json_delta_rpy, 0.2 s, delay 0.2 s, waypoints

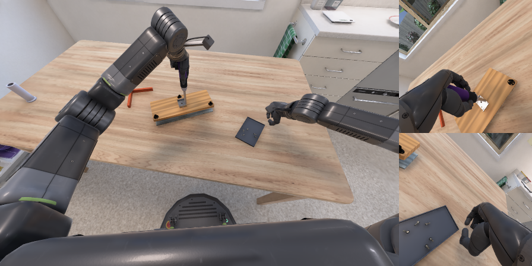R 470 -353 57, 0 1 -100, 99 -12 0, 1, tips 17 36 106, 18 59 108, 7 44 74, -10 40 66, -21 39 60. L 603 28 203, -6 5 -100, -99 11 7, 22, tips 16 -27 124, 23 -63 125, 6 -65 124, -10 -43 56, -22 -42 51. Base. Head -3 53. Camera 107 -7 556, 53 -3 -85, -6 -100 0

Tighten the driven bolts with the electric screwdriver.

{"right": {"position": {"x": 0.1, "y": 0.1, "z": -0.2}, "rotation": {"roll": 0.6, "pitch": 0.0, "yaw": 0.0}, "grip": 0.00, "thumb": {"thumb_x": 0.0, "thumb_y": -0.2, "thumb_z": 0.0}, "index": {"index_x": -0.1, "index_y": 0.0, "index_z": 0.0}, "middle": {"middle_x": 0.0, "middle_y": 0.0, "middle_z": 0.1}, "ring": {"ring_x": 0.0, "ring_y": 0.0, "ring_z": -0.3}, "little": {"little_x": 0.1, "little_y": -0.1, "little_z": 0.0}}, "left": {"position": {"x": -0.8, "y": 1.4, "z": -11.5}, "rotation": {"roll": 0.1, "pitch": 0.5, "yaw": 0.2}, "grip": 0.08, "thumb": {"thumb_x": 3.1, "thumb_y": -31.0, "thumb_z": -12.0}, "index": {"index_x": -1.9, "index_y": 12.0, "index_z": -4.1}, "middle": {"middle_x": -0.3, "middle_y": 12.6, "middle_z": -4.8}, "ring": {"ring_x": 0.3, "ring_y": 1.3, "ring_z": 0.3}, "little": {"little_x": 0.5, "little_y": 0.5, "little_z": 0.3}}, "base": {"forward": 0.2, "left": 0.8, "turn_left": 0.0}}
